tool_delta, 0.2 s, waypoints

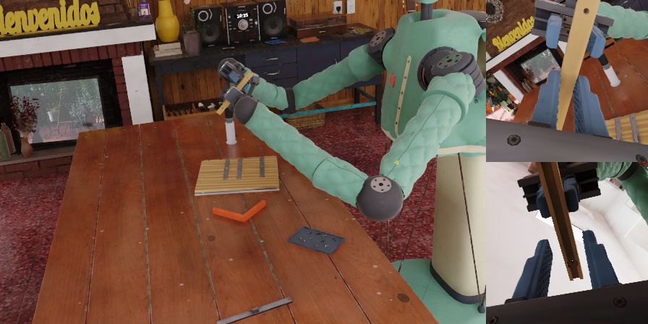R -48 493 1851, 21 0 -98, 69 71 15, 32. L -67 519 1813, -19 0 98, 70 70 14, 15. Camera 1659, -3 39 92, 100 8 0

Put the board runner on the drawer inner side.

R500499506500500500500 L500500500500500500494
